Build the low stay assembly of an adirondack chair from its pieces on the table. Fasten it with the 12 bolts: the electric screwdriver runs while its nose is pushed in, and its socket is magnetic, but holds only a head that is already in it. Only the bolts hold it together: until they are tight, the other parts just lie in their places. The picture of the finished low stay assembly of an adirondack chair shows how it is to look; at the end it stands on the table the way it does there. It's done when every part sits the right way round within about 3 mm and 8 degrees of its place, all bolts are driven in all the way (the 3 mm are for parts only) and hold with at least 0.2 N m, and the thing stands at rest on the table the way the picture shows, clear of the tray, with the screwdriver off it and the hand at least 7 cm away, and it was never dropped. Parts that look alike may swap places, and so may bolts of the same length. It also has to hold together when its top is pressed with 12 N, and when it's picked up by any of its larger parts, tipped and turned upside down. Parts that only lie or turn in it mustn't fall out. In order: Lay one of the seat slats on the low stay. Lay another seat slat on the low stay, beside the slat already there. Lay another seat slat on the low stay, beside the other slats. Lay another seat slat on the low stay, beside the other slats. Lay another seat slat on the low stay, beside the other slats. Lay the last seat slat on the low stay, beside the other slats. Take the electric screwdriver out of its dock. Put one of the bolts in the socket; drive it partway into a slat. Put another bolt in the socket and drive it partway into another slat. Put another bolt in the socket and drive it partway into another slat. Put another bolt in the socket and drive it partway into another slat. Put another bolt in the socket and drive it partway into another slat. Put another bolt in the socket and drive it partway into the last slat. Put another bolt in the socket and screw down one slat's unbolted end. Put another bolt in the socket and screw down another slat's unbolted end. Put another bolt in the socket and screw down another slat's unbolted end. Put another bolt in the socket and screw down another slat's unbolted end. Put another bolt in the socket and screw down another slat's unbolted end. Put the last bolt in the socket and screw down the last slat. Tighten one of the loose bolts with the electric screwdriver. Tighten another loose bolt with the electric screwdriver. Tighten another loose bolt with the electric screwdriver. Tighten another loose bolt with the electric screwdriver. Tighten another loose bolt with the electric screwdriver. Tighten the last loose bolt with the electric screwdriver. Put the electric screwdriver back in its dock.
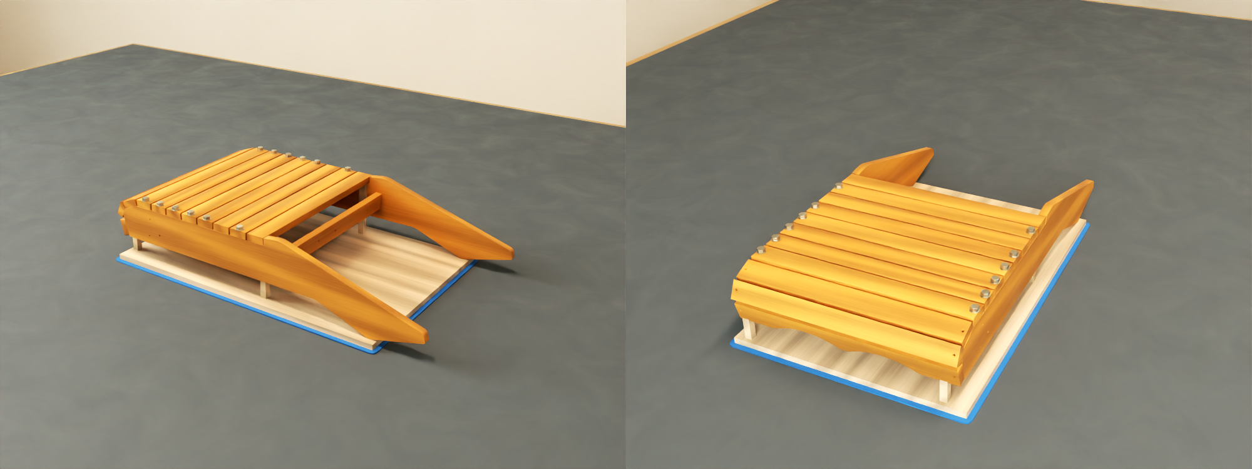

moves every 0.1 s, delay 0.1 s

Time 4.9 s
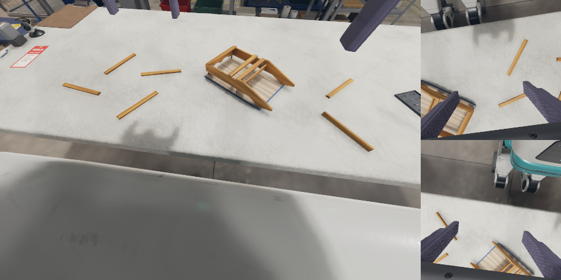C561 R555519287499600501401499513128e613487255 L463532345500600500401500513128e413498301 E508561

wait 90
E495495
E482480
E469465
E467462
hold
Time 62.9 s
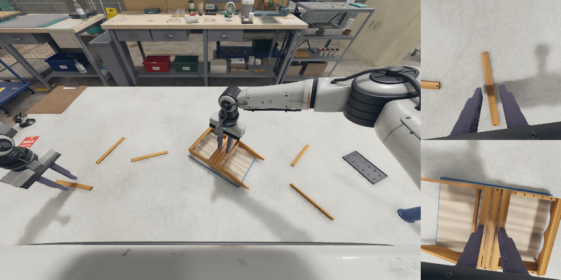C552 R515630338499600501417499556023e574536301 L355640300500600499483499401034e363540234 E500552

hold
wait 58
L501501500500500502492
L502504500501500504500
L503506500501500506500
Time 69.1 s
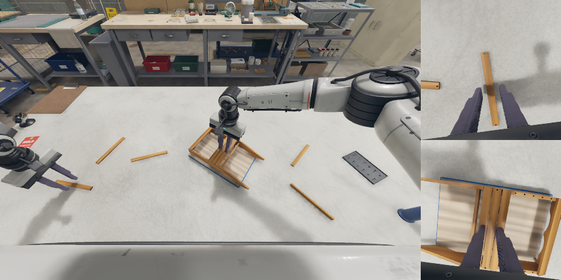C552 R515630337499600501417499556023e574536301 L355641300497600500483500401027e363540234 E500552

L503506500501500508500
L504507500502500509500
L504508499502500508500
L503507499501500507500
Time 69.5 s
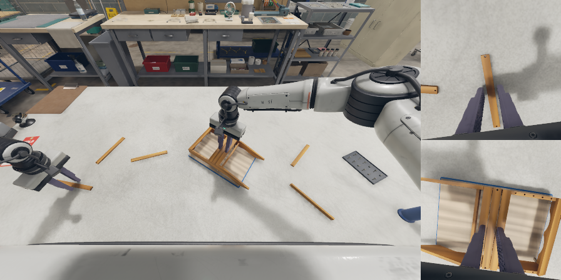C552 R515630337499600501417499556023e574536301 L357644300486599502484500401026e363540234 E500552

L503506500501500505500
L503505500501500503500
L502503500
L501502500
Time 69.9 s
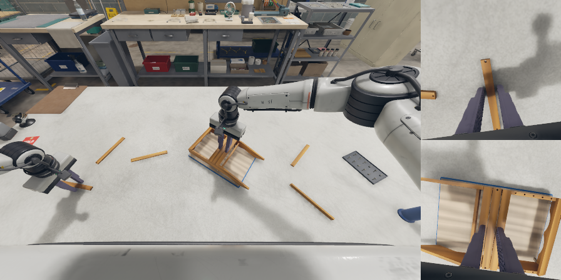C552 R515630338499600501417499556023e574536301 L358646300479598503484500401026e363541235 E500552

R500500500
hold
hold
L501501500500500500486
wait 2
L501501500500500499500
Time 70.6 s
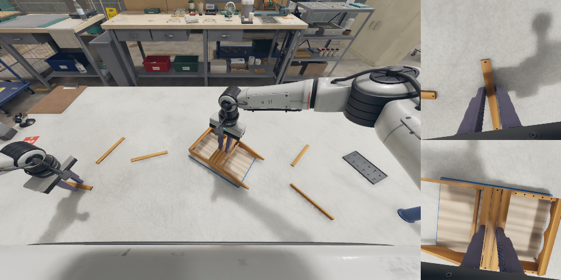C552 R515630337499600501417499556023e574536301 L358646300479598503484500401016e363541235 E500552

hold
hold
L500501500500500500496
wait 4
Le500507496
hold
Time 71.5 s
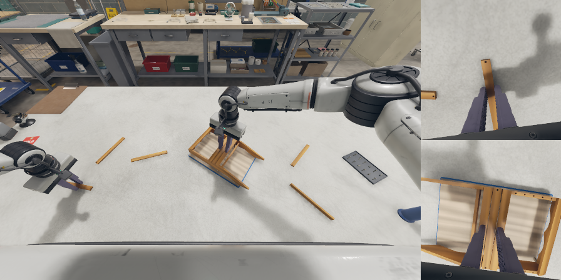C552 R515630338499600501417499556023e574536301 L358646300479598503484500401016e363541235 E500552

hold
hold
hold
hold
R500499500 L500499500
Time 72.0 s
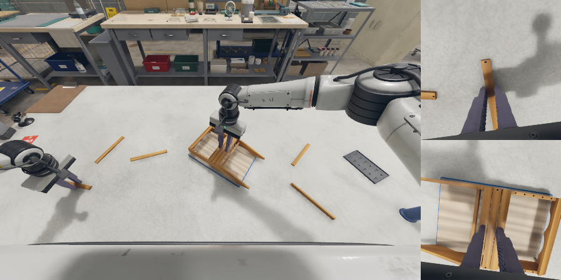C552 R515628338499600501417499556023e575535301 L358644300479598503484500401016e363541234 E500552

R500497500 L500496500
R500492500 L502485500500500499500
R500486500 L506469500500500498500
R499481497500502503504 L517464500500499494500
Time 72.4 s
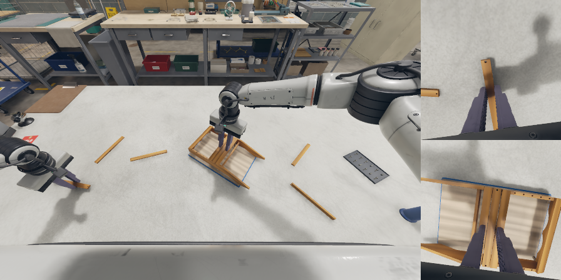C552 R515626337499600501417499556023e575534301 L359640300480598503484500401016e363540233 E500552

R498478493499506509500 L533471500499499489500
R498478490499509514500 L545477501499499486500
R498481488498510517500 L550479501499499485500
R498484486497510517500 L550479501499498484500
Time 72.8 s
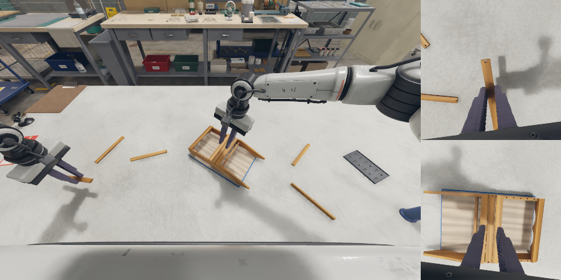C552 R514616334484599501424487564027e584530298 L375627300497600503485502401016e362536229 E500552

R498485486497510517500 L550479501499498483500
R497484486497510517500 L550480500499499484500
R498484486495510518500 L550480500500499484500
R498484487494509518500 L550480500500498484500
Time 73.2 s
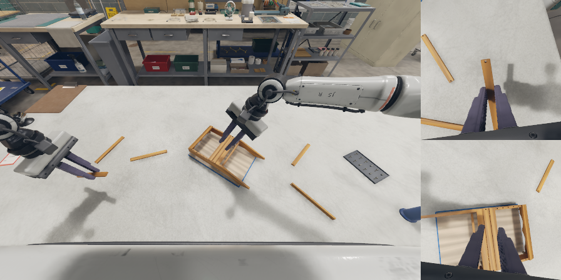C552 R513609328459591501441472575027e601532290 L397618300520598502488505401016e362535229 E500552

R498483487494508517500 L550479501499498484500
R499483487494508517500 L550479501499499484500
R499483487493508517500 L550478501499499484500
R499482486493508517500 L550478500498499484500
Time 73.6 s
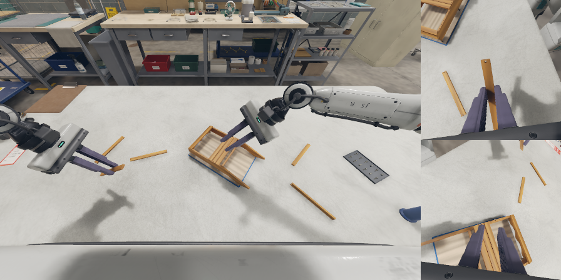C552 R513601322436577501460466585027e614537280 L419608301543590502492506401016e362536231 E500552

R499482486492507518500 L549478501499499484500
R499482487492506518500 L548478501499499484500
R500482487492506517500e515509478 L548478500498499484500
R500481487491506517500 L548478500498499484500e502505510
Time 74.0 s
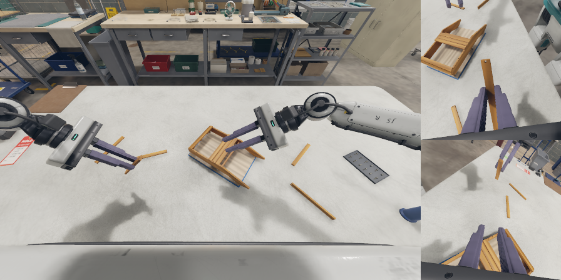C552 R513592315417555501481469593027e624543267 L444597301565576501495505400016e363539236 E500552

R500481487490505518500e511511479 L547477500499499484500
R501481486490504518500 L547477501499499484500e503507512
R501481486490503517500 L548477501498499484500
R500480487490503517500 L548476501499499484500
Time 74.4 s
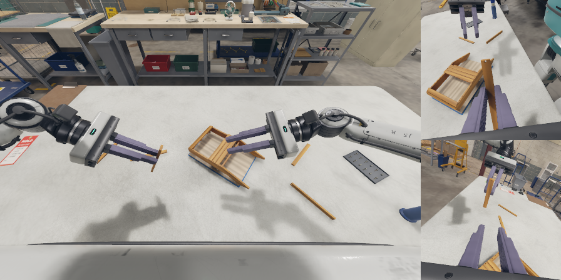C552 R513585310406535501493479598027e628547260 L462589301580560500498504400016e364543240 E500552

R500482486490502517500 L547478500499499484500
R498481486490502517500 L546477501498499484500
R492481487490501517500 L546475501498499484500e510516521
R487486491492500514500 L542477501499499486500
